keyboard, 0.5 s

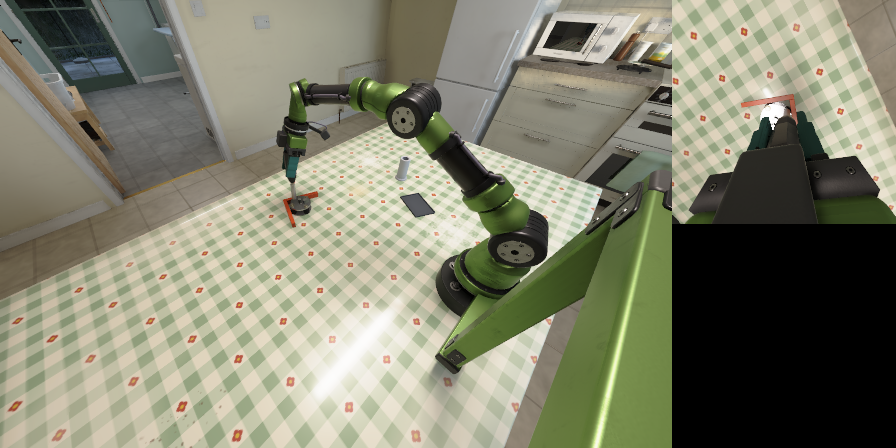R -150 396 614, -28 95 -10, -39 -2 92, 36. Camera 547, 0 73 69, 100 0 0

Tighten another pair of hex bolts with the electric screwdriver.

> d1 f1 s1 x36
